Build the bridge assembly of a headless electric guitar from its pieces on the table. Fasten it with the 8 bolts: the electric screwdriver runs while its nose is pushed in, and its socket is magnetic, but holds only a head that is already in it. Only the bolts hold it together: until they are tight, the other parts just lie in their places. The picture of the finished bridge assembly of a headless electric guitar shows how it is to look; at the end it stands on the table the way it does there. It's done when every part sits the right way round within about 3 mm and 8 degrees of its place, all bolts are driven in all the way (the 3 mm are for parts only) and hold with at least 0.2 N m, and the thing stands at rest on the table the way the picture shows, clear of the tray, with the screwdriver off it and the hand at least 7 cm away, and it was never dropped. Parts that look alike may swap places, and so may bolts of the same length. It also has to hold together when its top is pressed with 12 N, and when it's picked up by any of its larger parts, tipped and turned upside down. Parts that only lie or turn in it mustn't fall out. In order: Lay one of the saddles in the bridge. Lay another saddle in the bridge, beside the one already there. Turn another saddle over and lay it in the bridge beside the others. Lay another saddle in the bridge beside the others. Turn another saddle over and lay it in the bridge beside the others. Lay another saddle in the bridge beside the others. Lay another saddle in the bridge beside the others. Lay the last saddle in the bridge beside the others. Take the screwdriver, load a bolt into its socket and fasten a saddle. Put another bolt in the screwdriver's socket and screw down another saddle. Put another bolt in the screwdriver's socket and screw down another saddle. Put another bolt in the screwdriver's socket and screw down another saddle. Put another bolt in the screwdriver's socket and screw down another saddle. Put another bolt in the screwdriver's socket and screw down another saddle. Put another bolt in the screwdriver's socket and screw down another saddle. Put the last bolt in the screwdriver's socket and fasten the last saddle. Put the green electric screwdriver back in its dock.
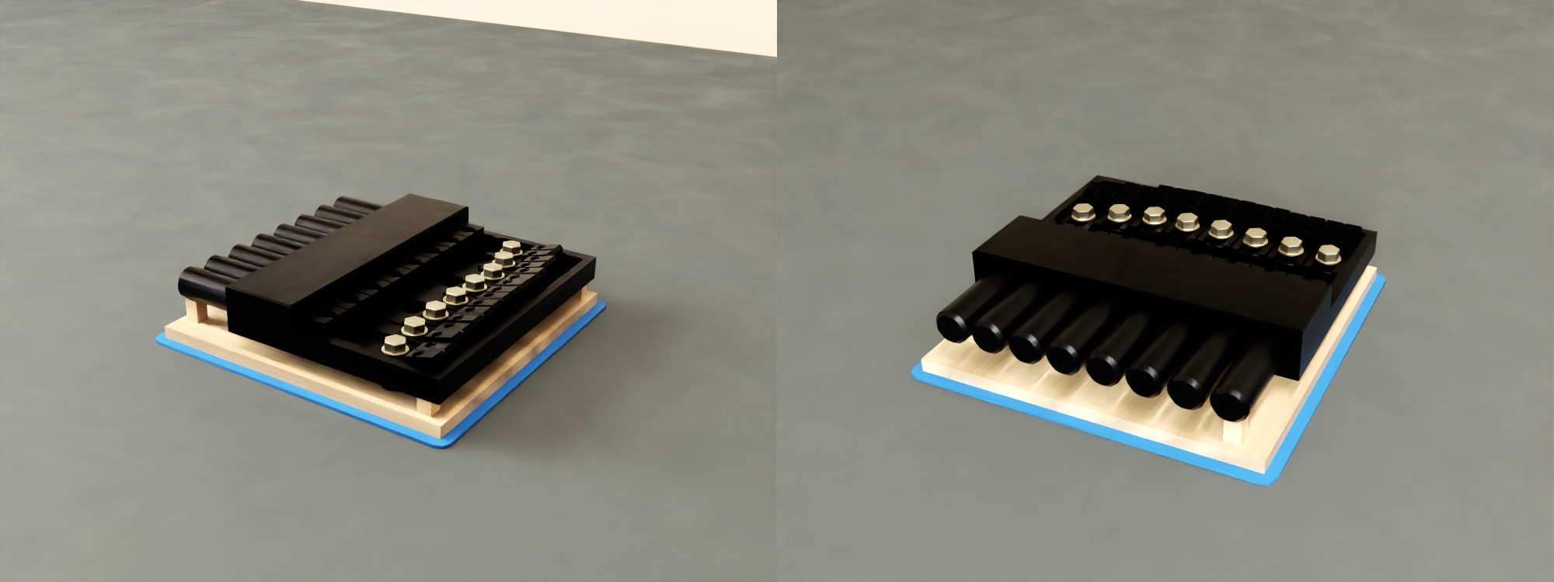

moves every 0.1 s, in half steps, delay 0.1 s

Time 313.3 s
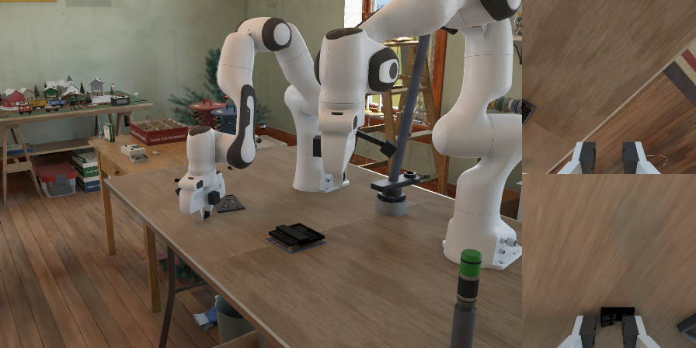C517 R450662640500600500551500586022e500520685 L536585493500600499471499404022e623499569

R500500500500500500485
hold
R500500500
hold
hold
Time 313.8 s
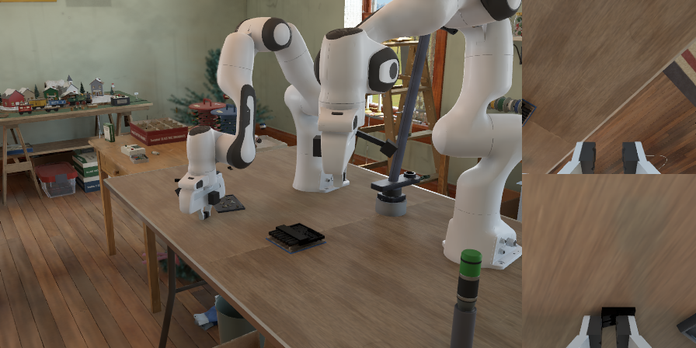C517 R450662640500600500551500586011e500520685 L536585493500600499471499404022e623499569

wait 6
Re483502521
hold
R498500502500500500500
L500500500
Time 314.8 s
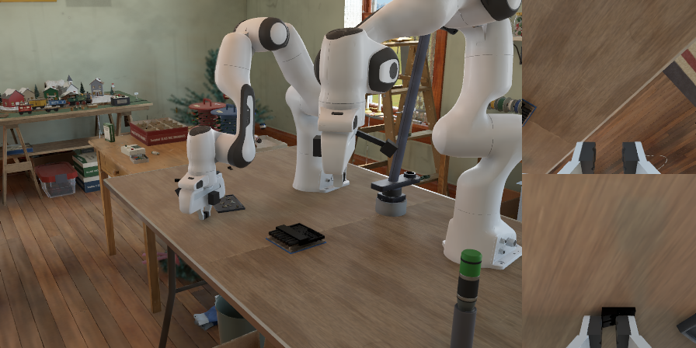C517 R450662640500600500551500586011e498520688 L536585493500600499471499404022e623499569

R500500500
hold
L500500500
hold
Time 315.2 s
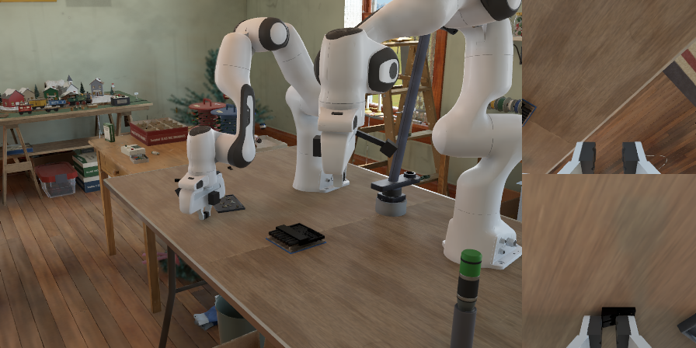C517 R450662640500600500551500586011e498520688 L536585493500600499471499404022e623499569

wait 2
R500496500
R500490498
R508484494500492500500
R520480491500480500500
R539478484500464500500
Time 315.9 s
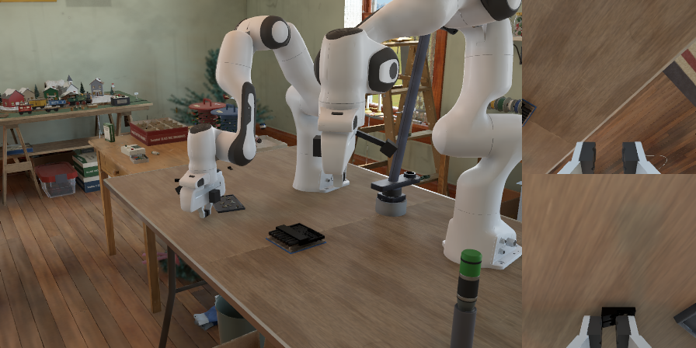C517 R451659639500600500547500588011e499519689 L536585493500600499471499404022e623499569

R553478478500452500500
R567482471500438500500
R575488465500428500500
R582492461500422498500
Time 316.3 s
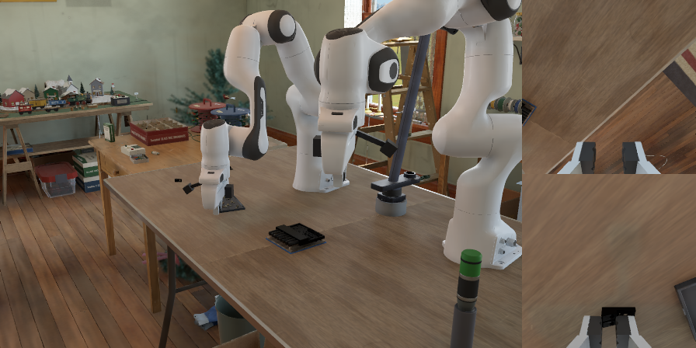C517 R463655634499600500510500600011e503515690 L536585493500600500471499404022e623499569

R584492461500422498500
R582492463500422498500
R580490463500422500500
R578490463500422500500
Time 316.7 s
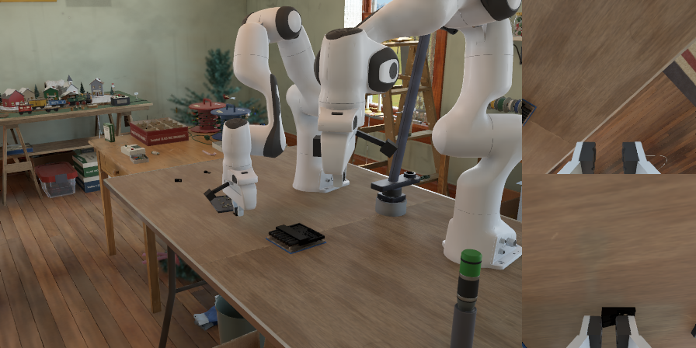C517 R481653626499600500453500588011e507513690 L536585493500600499471499404022e623499569

R582494463500422498500
R582496463500424498500
R579494465500424498500
R581490467500422500500
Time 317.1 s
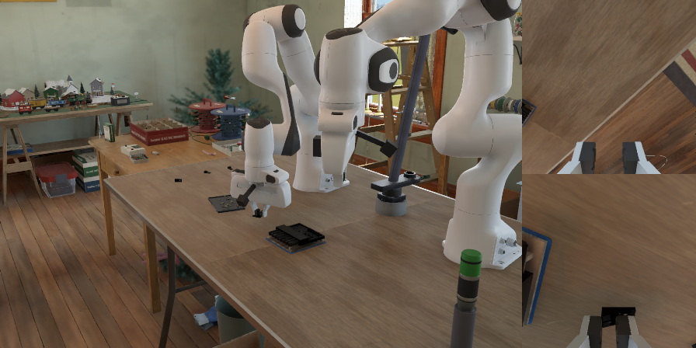C517 R498652618499600500412500548011e510512688 L536585493500600499471499404022e623499569

R585490469500422500500
R585490465500422498500
R582492463500424498500
R576496463500430498500
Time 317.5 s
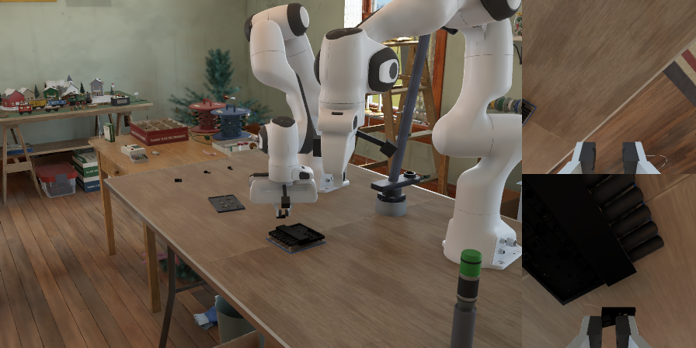C517 R515650611500600500400500491011e511512686 L536585493500600499471499404022e623499569

R569502469500436500500e501512476
R555506472500450500500
R539512480500464500500
R519514487498480498500
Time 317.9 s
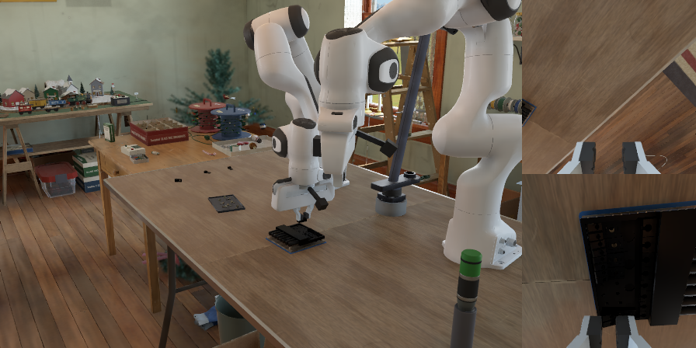C517 R529650604499600500413500450011e511515681 L536585493500600499471499404022e623499569

R506514496
R500508500500500500500
hold
R500500500
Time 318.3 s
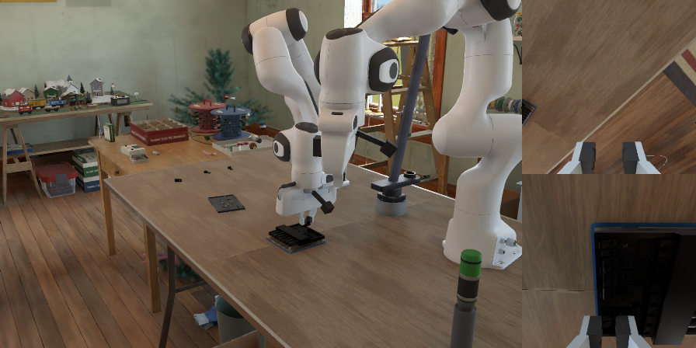C517 R530653603500600500416500445011e510517678 L536585493500600499471499404022e623499569

hold
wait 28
R498504500500500498500
R498508500
R498512500
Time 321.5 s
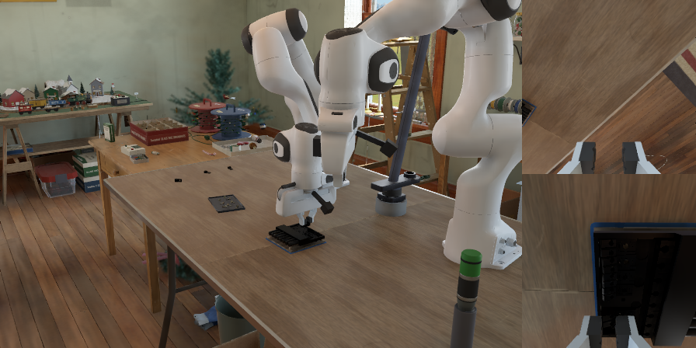C517 R530653603501600500416501445011e509518678 L536585493500600499471499404022e623499569

R500510500
R500508502500502500500
R502506500500504500500
R502506500
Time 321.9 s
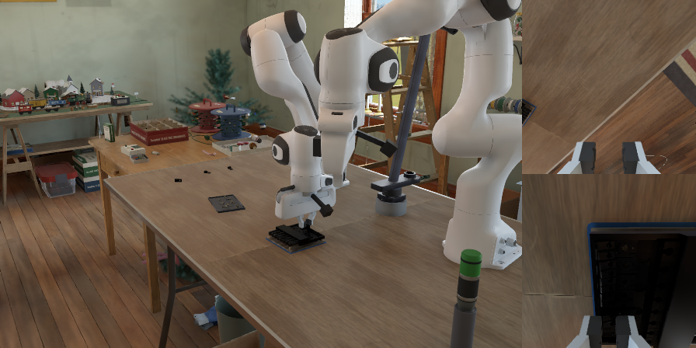C517 R530655604501600500416501446011e508519677 L536585493500600499471499404022e623499569

R500506498
R500506500
R500506500
hold
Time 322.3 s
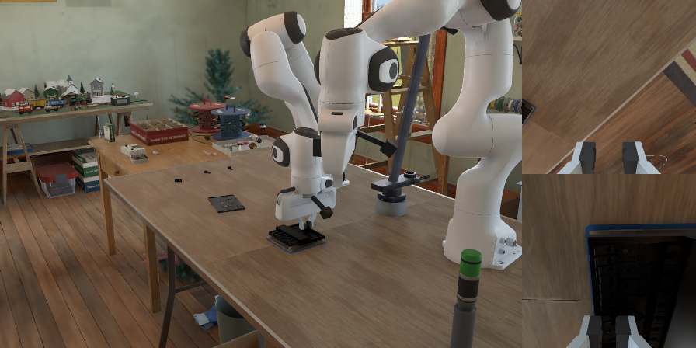C517 R530657603501600500415501447011e508520676 L536585493500600499471499404022e623499569

hold
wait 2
Re484508505
hold
hold
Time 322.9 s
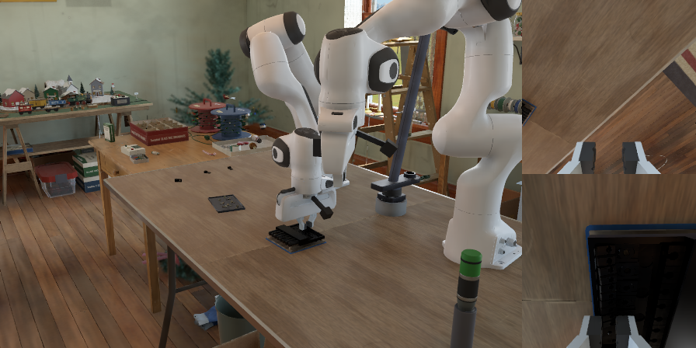C517 R530657603501600500415501447011e507521676 L536585493500600499471499404022e623499569

R500500500500500498515
R500500500500500500508
hold
hold
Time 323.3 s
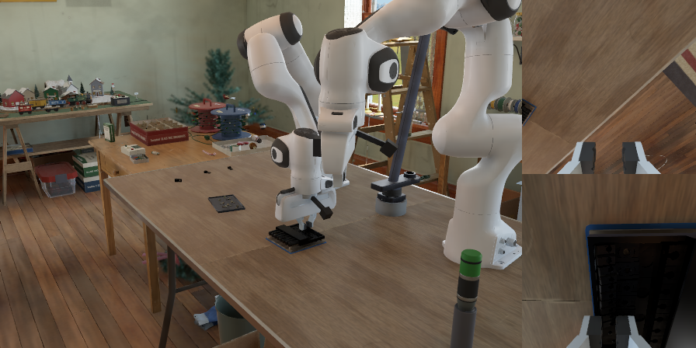C517 R530657603501600500415501447012e506521676 L536585493500600499471499404022e623499569

R498498500
R500490500500500500503
R500482500
R500476500
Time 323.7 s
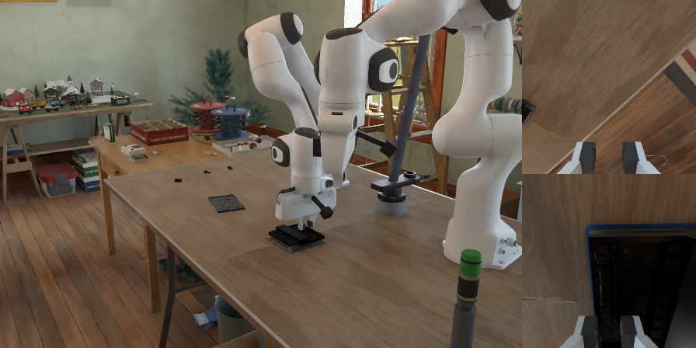C517 R530656603501600500415501447022e506520677 L536585493500600499471499404022e623499569

R500478500
R500486500
hold
hold
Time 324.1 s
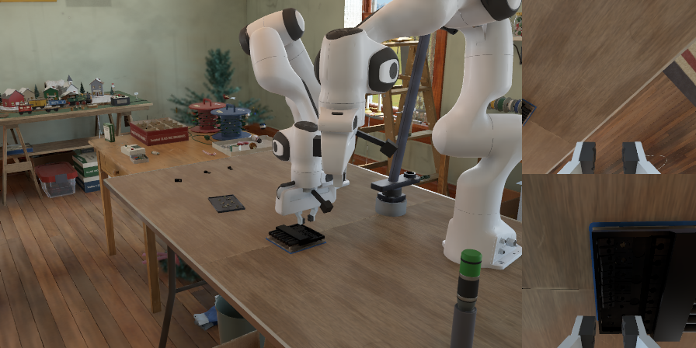C517 R530652603501600500415501447022e507518680 L536585493500600499471499404022e623499569

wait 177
R500498500
R500494502
R496488504500502500500
R488484510502510498500
